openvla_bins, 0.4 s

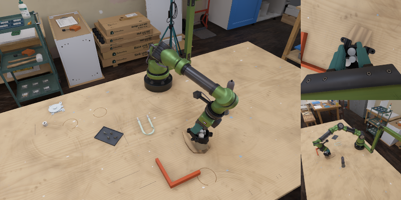R 193 114 902, -29 54 79, 59 -54 60, 30. Camera 783, -4 -76 -65

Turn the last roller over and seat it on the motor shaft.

128 112 114 128 128 128 66
